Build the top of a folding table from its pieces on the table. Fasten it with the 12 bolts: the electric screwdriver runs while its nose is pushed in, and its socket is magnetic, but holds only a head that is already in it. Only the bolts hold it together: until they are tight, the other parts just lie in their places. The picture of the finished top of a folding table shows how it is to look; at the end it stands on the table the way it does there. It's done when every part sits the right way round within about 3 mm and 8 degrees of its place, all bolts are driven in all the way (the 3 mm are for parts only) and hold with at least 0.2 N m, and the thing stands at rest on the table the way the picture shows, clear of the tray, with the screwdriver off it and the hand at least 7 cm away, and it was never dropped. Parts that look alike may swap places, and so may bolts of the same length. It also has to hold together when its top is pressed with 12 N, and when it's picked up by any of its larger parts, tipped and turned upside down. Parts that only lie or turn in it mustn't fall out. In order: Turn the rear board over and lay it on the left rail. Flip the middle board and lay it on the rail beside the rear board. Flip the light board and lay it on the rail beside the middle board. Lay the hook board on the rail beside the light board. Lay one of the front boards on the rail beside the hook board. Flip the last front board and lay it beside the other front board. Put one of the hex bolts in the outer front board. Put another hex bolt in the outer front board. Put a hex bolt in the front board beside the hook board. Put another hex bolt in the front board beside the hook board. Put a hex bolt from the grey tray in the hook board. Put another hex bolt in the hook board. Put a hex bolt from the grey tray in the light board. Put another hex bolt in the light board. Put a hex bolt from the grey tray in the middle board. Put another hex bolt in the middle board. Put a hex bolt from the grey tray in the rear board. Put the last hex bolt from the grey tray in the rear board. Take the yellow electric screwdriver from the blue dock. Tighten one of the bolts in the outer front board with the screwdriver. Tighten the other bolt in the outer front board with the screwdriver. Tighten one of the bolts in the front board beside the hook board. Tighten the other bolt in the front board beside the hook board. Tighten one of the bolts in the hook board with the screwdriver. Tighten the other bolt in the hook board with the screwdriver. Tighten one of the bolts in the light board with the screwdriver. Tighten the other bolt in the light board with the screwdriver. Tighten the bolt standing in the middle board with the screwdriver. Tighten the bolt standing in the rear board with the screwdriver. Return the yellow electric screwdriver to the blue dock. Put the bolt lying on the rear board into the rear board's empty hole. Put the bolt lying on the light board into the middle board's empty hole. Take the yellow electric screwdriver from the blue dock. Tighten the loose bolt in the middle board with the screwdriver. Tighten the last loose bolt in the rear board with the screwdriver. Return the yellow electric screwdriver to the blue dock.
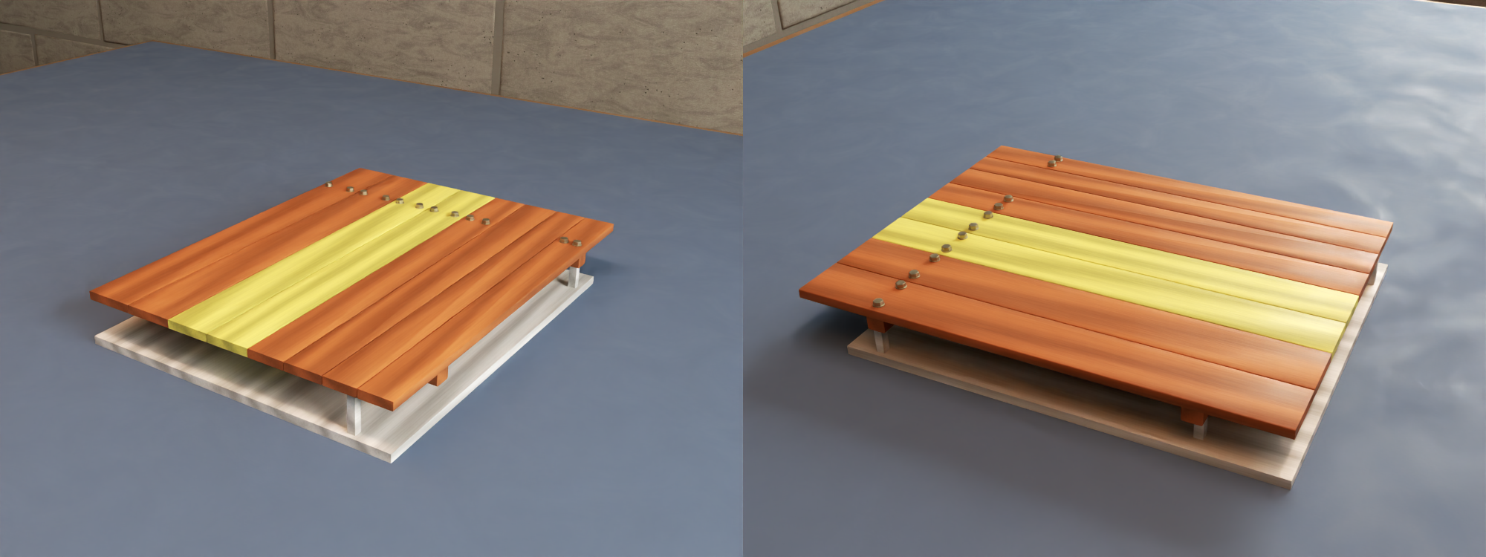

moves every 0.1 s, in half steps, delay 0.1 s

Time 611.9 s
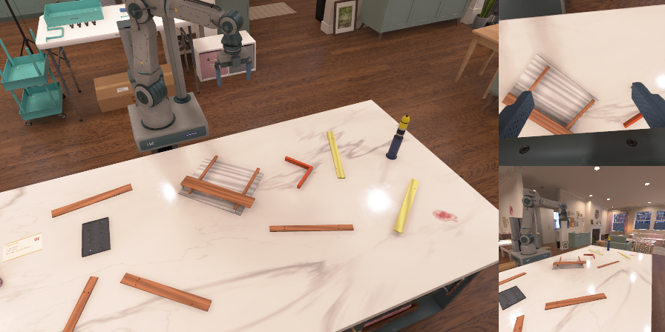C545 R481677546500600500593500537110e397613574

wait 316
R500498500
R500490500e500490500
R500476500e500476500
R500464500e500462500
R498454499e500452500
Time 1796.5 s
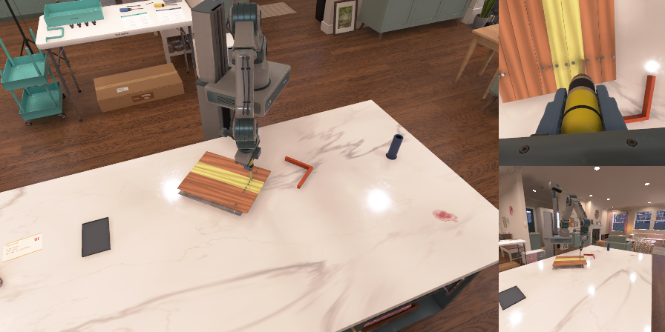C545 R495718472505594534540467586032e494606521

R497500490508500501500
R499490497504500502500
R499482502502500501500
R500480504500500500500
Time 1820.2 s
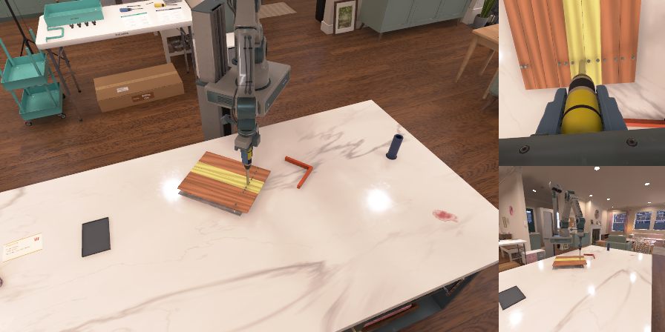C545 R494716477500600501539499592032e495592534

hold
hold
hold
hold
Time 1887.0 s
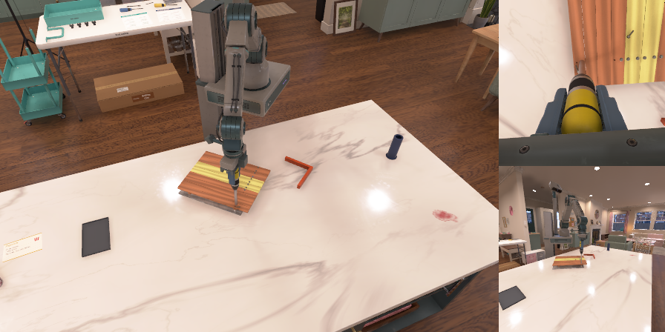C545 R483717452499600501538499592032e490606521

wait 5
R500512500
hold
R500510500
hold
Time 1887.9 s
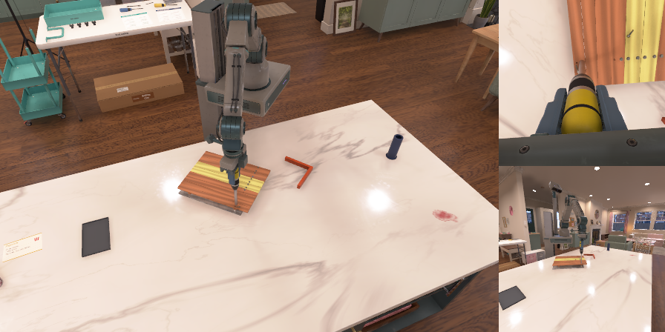C545 R483717452499600501539499592032e490606521

hold
hold
hold
hold
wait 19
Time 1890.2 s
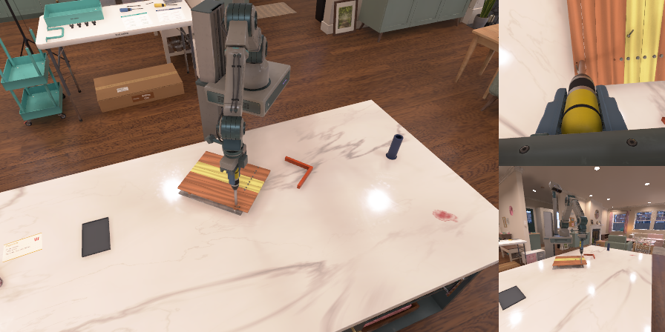C545 R483717452499600501539499592032e490606521

hold
hold
hold
hold
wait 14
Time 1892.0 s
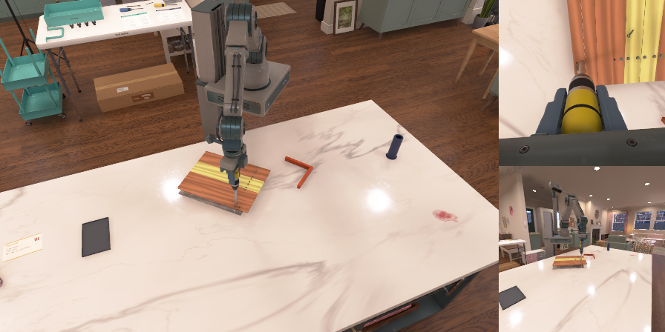C545 R483717452499600501539499592032e490606521

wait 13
R501510503
R501502507497500501500
R502496512
R502496516495500502500
R503500519493500501500
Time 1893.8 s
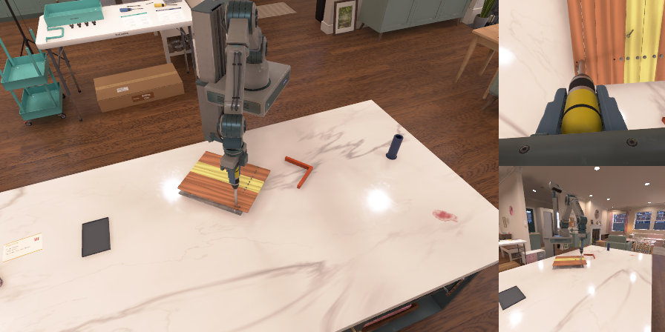C545 R483717453499600499539501592032e490604522

R504502521490500503500
R504502521492500503500
R505504519492500503500
R503504519492500503500
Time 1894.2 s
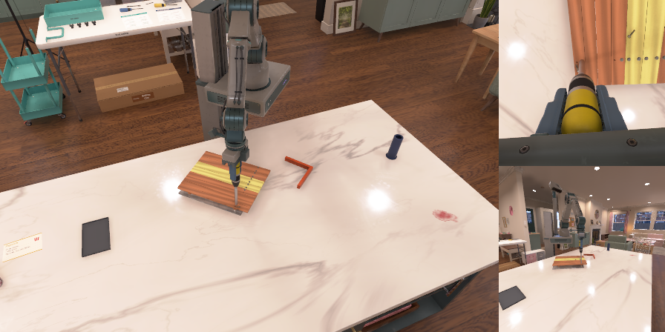C545 R484717456497599489538511592032e492599527

R505504519492500503500
R506504518492502503500
R506506518492502503500
R505506519490500503500
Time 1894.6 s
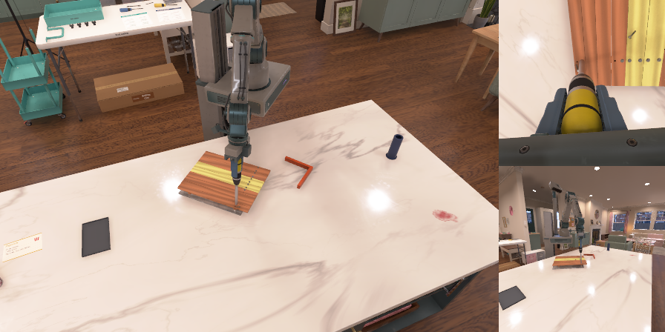C545 R485717459494598480538520590032e494595530

R503506519490500503500
R504508517491500501500
R504508517492500503500
R506508518492500503500
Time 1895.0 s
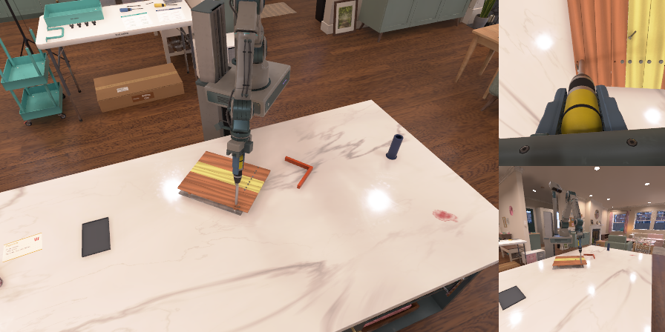C545 R485718463492595471538530588032e497593533

R504508517492500503500
R503508514493502501500
R503504510496502500500
R501500503497500501500
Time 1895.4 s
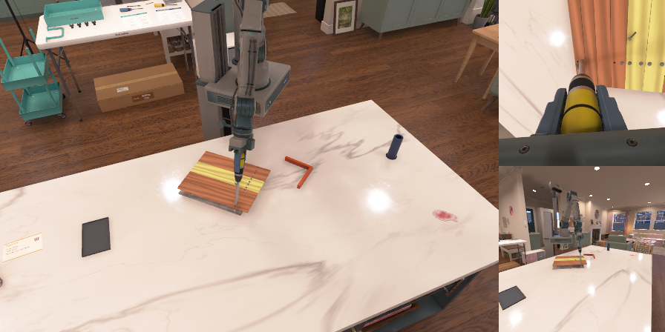C545 R486719466490592462537539584032e501591535

R500498500
R498496499
hold
R500496500
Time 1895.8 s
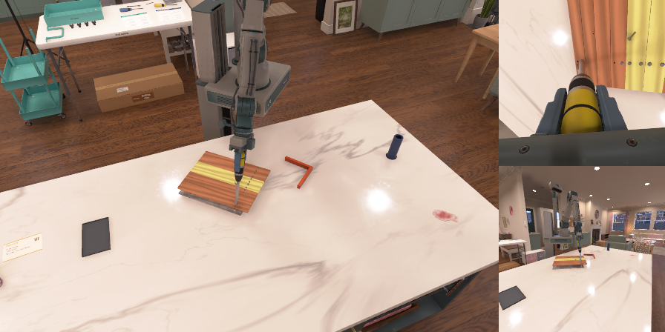C545 R486719466489592461537540584032e502591535

hold
hold
hold
hold
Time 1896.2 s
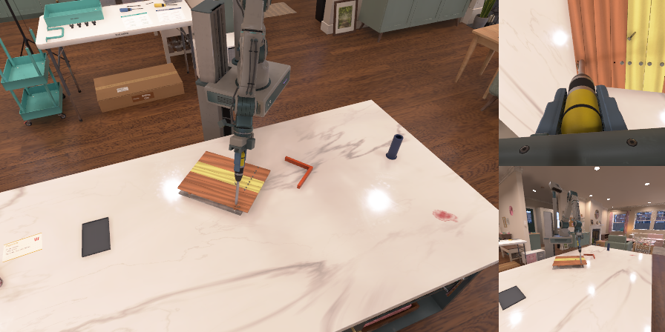C545 R486719466489592461537540584032e502591535

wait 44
R500494500
R500488500
R500480500
R501472498503500499500
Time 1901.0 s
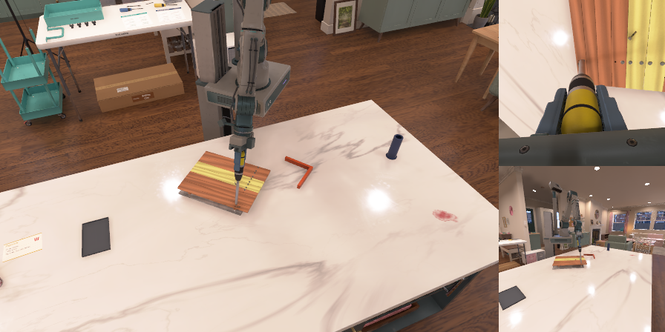C545 R486718466489592461537540584032e502590536

R496466488510500497500
R492464477519500495500
R489466469526500494500
R490468466529498492500
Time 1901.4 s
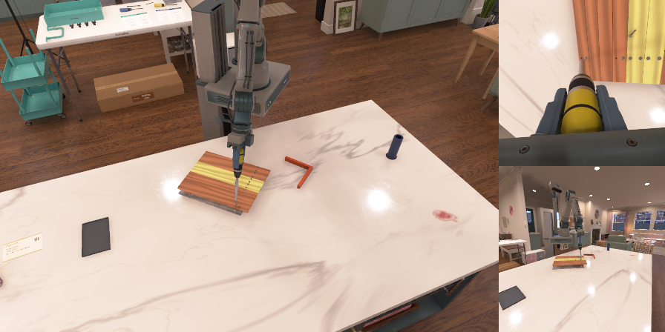C545 R485711463491595471538530587032e498589538

R493470465529498492500
R494472463526500494500
R493476465526500494500
R493480469524500495500
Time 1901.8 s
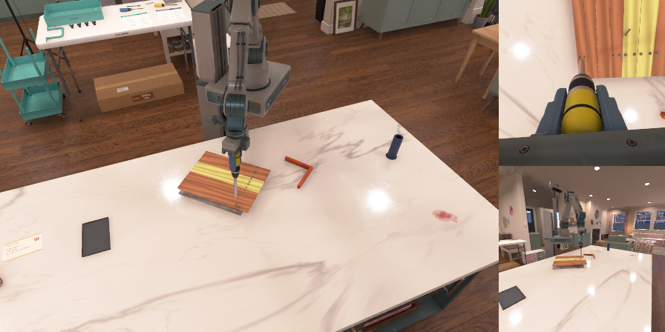C545 R484705455496600491539509592032e493594532

R495486481514500497500
hold
R499496502500500500500
R499498502
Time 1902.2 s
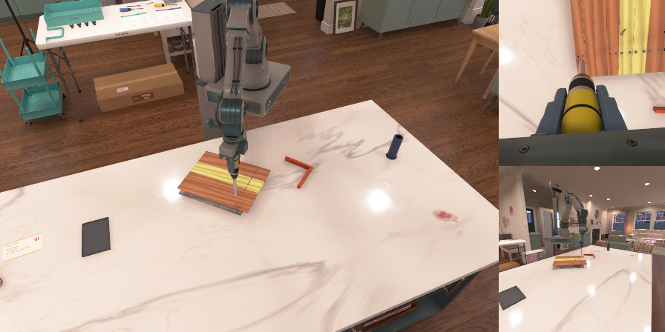C545 R483703452499600500539500592031e491599527

hold
hold
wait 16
R502490501
R504474502
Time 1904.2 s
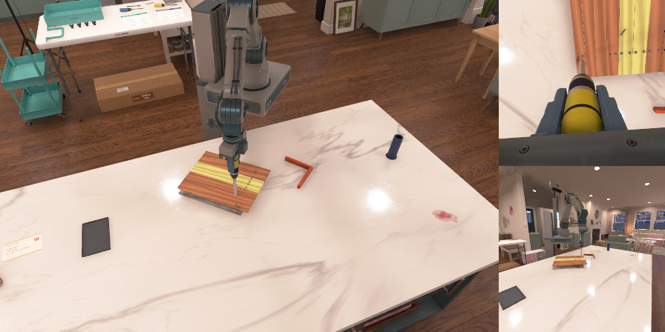C545 R483703452499600500539500592031e491599527

R517460507
R541452517
R568460528
R588474538
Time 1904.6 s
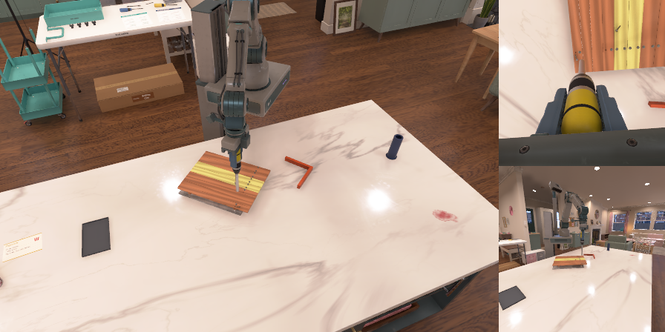C545 R486696453499600500539500592031e493595530

R597488542
R599494543
R601496544
R601494544
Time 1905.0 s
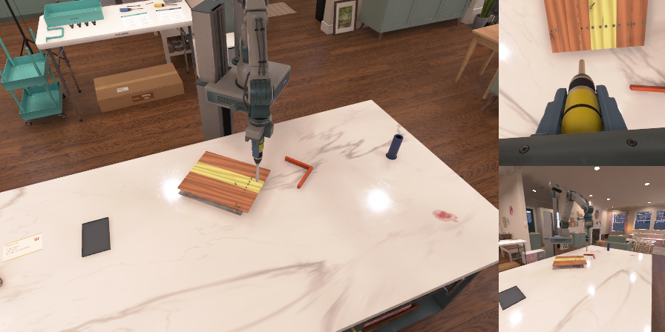C545 R506693462498600500539501592031e501589537

R599496543
R595500541
R594500541
R595496541
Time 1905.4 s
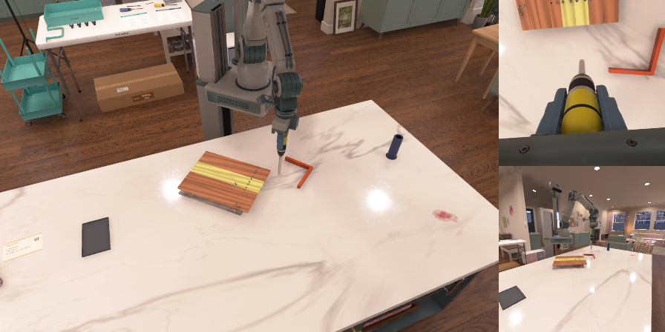C545 R526693471498600500539501592031e510586542

R599492543
R598492545
R598492545
R598494545501500498500
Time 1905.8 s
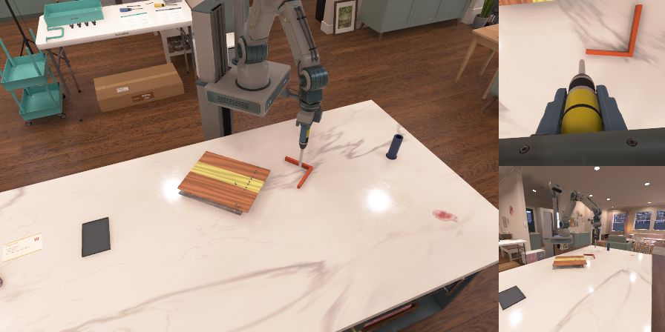C545 R547692479498600500539501592031e517585546

R598494545
R597496544
R596496546
R596496546
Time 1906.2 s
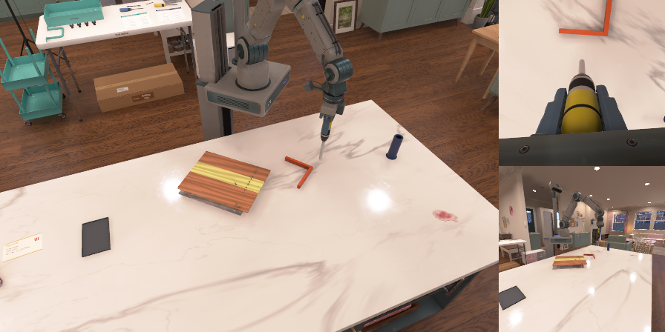C545 R567691489499600500539500592031e525585549

R598494547
R598494547
R598494547
R596494546
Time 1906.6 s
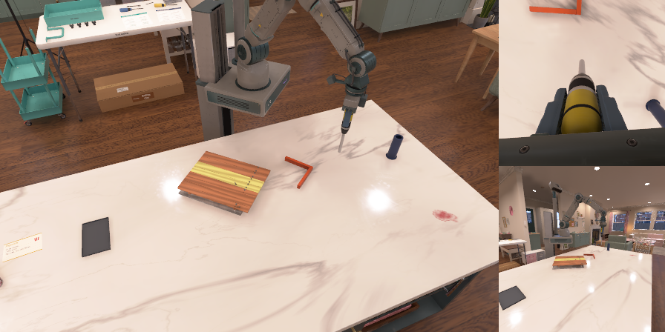C545 R588690498499600500539500592031e534588552

R597494544
R597496542
R598496540
R598496540
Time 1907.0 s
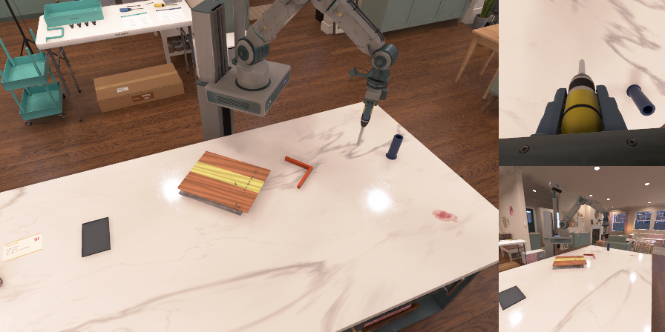C545 R608690508499600500539500592031e545592553

R597496542
R599498547
R599498547
R599496547
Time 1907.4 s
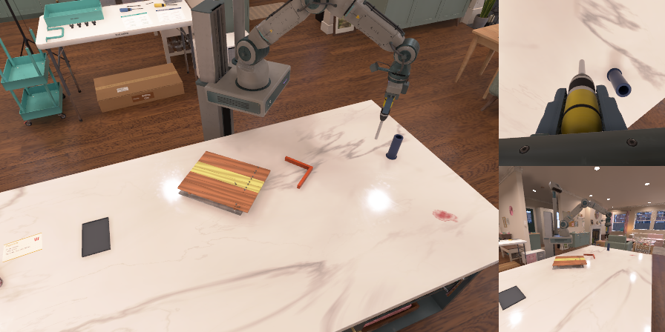C545 R629689517499600501539500592031e557600555

R597494544
R594494541
R576502531
R549516518
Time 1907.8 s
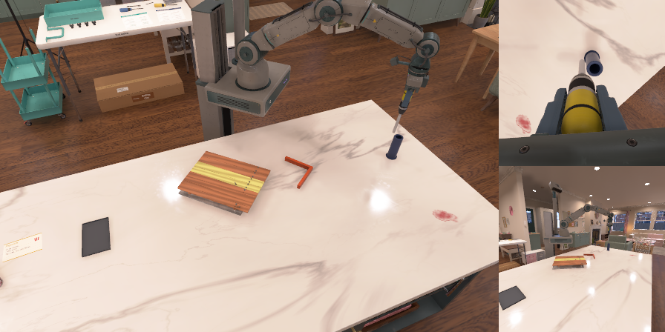C545 R649689526498600501539500592031e570612558

R521518507
R506510502
hold
R500496500
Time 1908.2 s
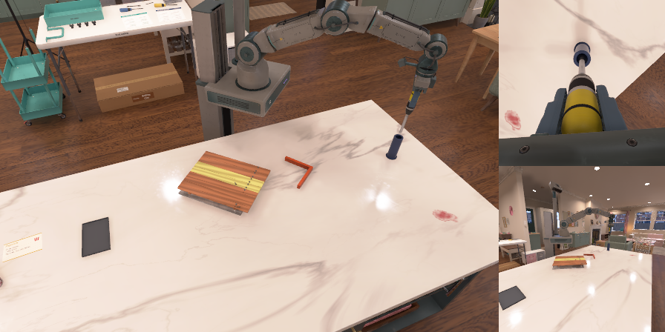C545 R656692528499600500539500592031e575619559

hold
hold
hold
hold
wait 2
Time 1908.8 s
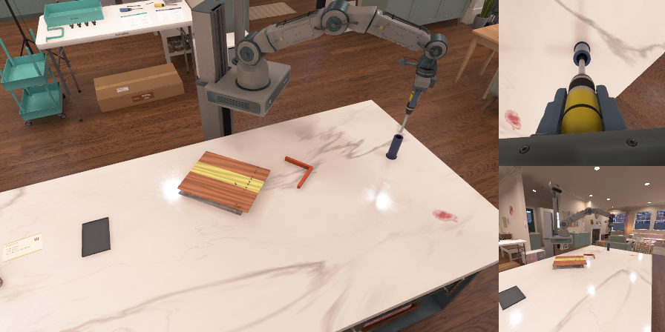C545 R656692528499600500539500592031e575620559

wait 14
R500508500
R499520502
R499538502
R499554502
R497564501
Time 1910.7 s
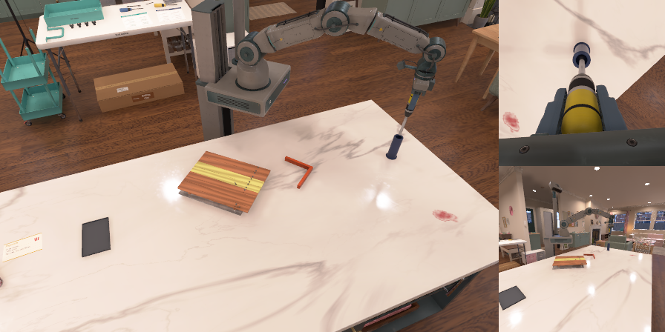C545 R656696529499600500539500592031e576620559

R498566499
R499564497
R500564500
R499558502
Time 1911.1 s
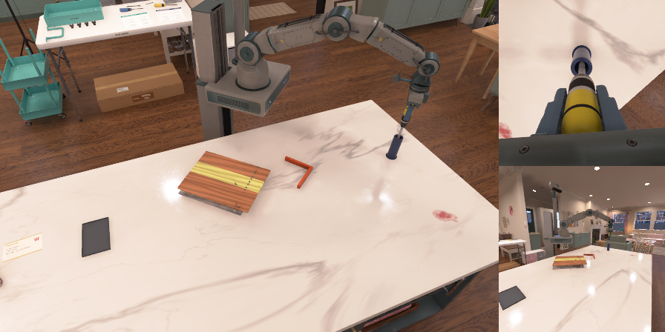C545 R656710529499600500539500592031e578625558

R498548504
R500532500
R501520498
R501514498
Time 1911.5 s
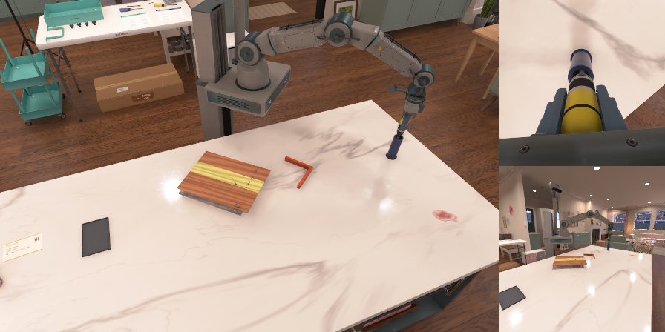C545 R656721529499600500539500592031e580630557

R498512499
R497512501
R498512499
R500508500
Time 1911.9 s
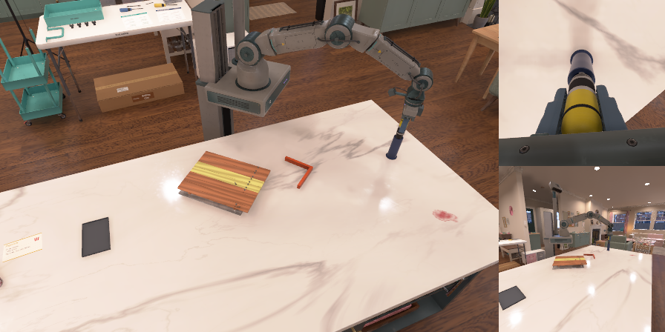C545 R656724529499600500539500592031e580631557

hold
hold
hold
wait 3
R499502502502500501521
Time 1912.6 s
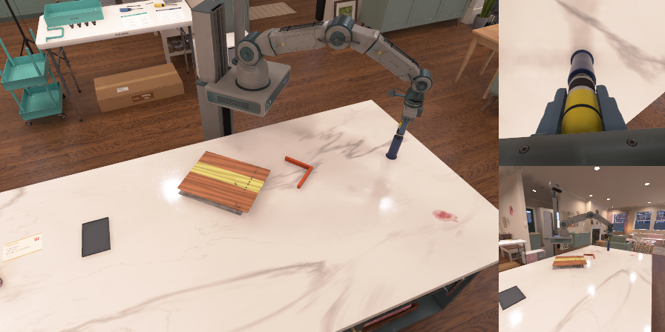C545 R656725528499600500539500592031e580632557

hold
hold
hold
R498498499
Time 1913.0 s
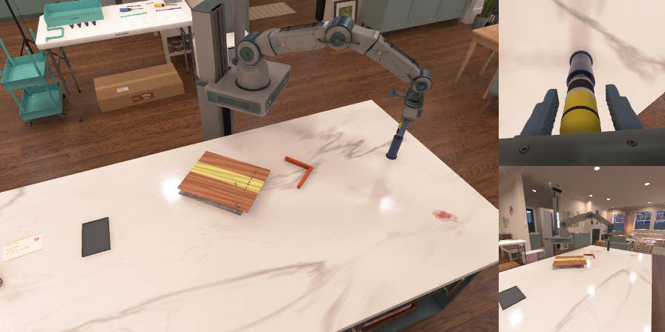C545 R656725529499600501539500592052e581632557

R498488499
R501474498
R501454498
R500440500500500500507
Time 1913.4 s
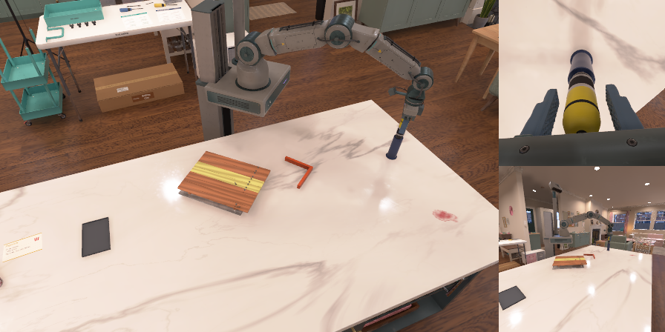C545 R656722529499600501539500592052e580631557

R500430500
R500432500
R503434499
R502438501
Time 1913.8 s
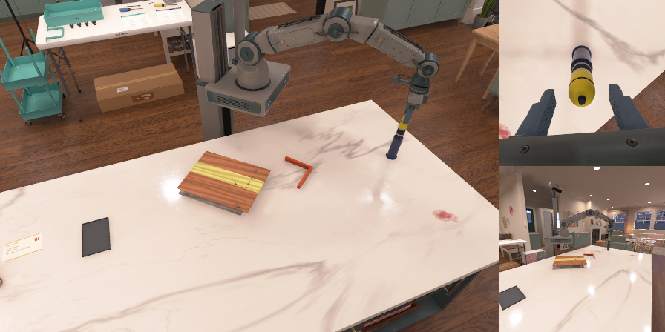C545 R656708528499600501539500592059e578625558

R500448500
R497464501
R500480500
R500492500
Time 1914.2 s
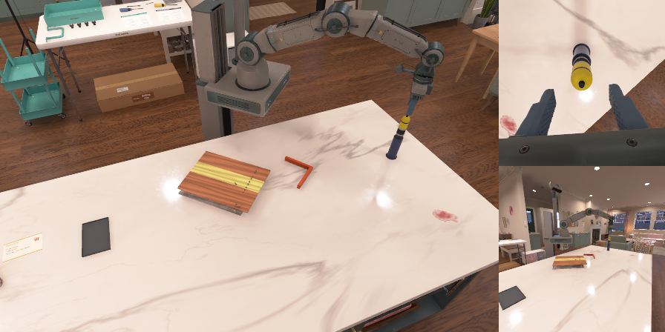C545 R656698529499600501539500592059e576621559

hold
hold
hold
hold
hold
hold
hold
hold
hold
hold
R500500500
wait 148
R498494499
R494478498
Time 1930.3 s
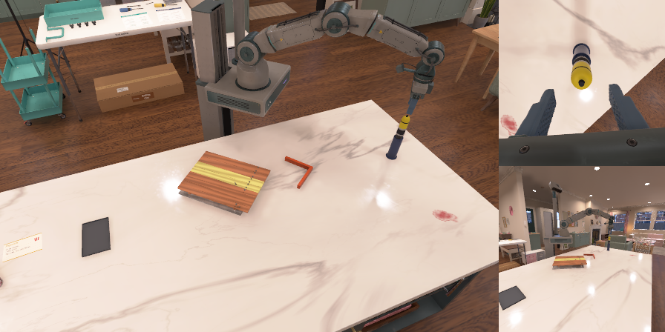C545 R656698529499600501539500592059e576621559

R476476490500498504496
R443492476503496510500
R418514462505496513500
R402526455507496516500
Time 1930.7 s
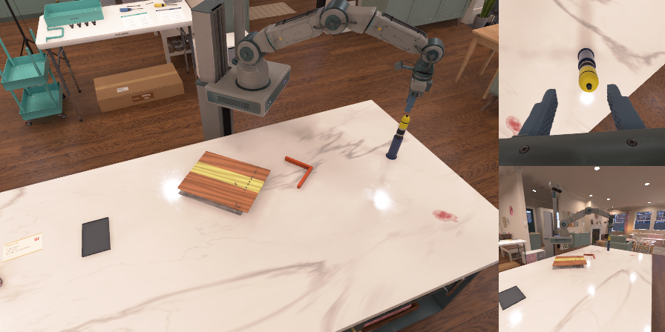C545 R650695527496600501537500593055e573617558

R398532454507494516495
R400532454506494518500
R400530454506494518500
R400526454506494518500
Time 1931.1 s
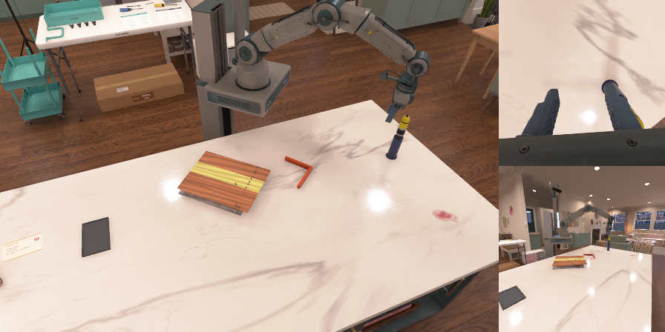C545 R630701517485599505534500594050e566612552

R398526454507494516494
R400526454507494516500
R402528453506494518500e474500468
R403528456504494517500
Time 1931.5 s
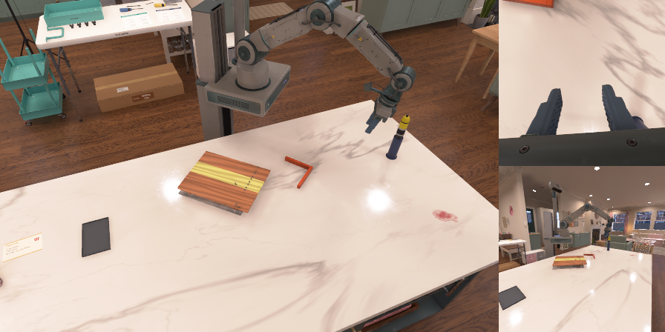C545 R609707507473596509530499596044e560610546

R402530455504494517494
R402530455504494517500
R403530456506494518500
R402528455504494517500
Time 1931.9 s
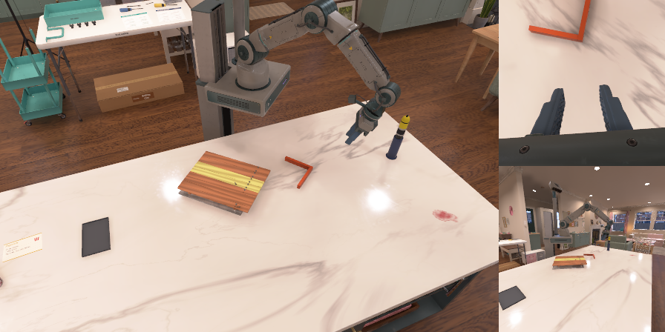C545 R588713498462592511525499597038e555611540

R402528453504494517495
R402526455503494519500
R402526453503494519500
R404524454502494516500
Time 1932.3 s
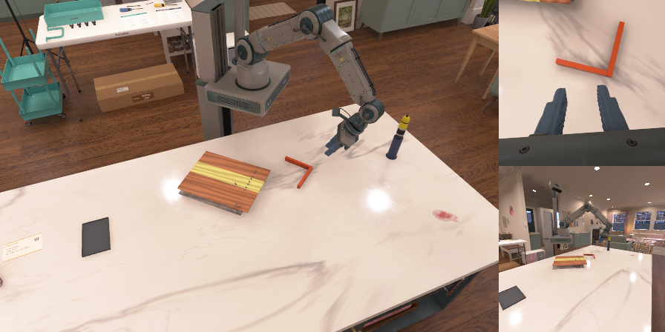C545 R568719489450586512521499598033e552614534

R403526456502494516494
R403526456504494517500
R405526457503494519500
R403526456501494518500
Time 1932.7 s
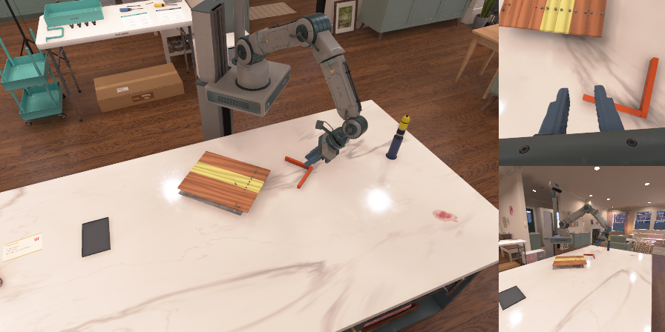C545 R548724479440579511517499598027e549619528

R402526455502494516495
R401526453502494516500
R399528452501494518500
R401528453501492518500
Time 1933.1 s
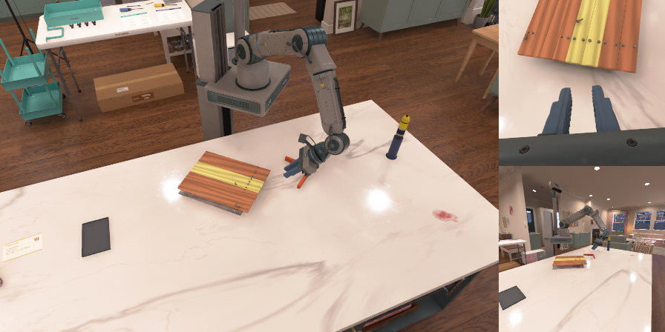C545 R527730470430571510513499599022e546626521

R402526453501492518494
R403526452499494517500
R403526452500494515500
R404524450502494516500e466554467
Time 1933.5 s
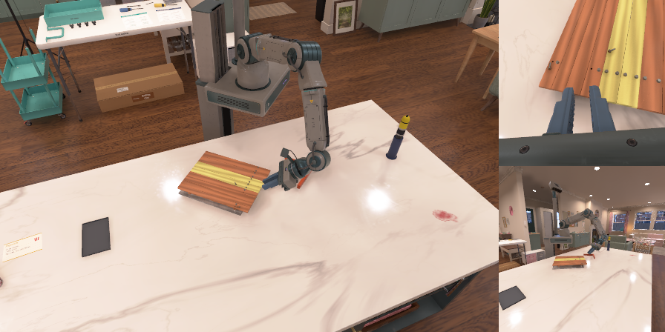C545 R506736460421561508509499600016e542636515

R409526454500494515496
R425530463499494513500
R448532474500496511500
R473534487
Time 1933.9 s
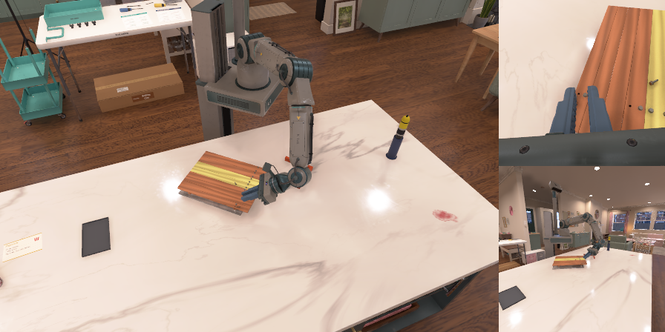C545 R488741450415553505505499600012e535647508

R492530494499498502500
hold
hold
hold
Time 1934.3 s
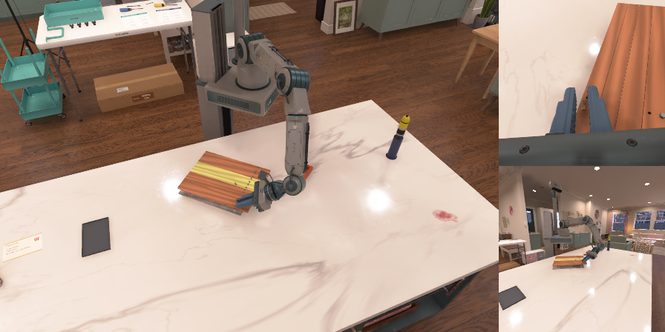C545 R484747448414550504504499600012e534654507

hold
R500500500
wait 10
R499502502500502500500
R501506503500506500500
R503510503500508500500
R502510501500508500500
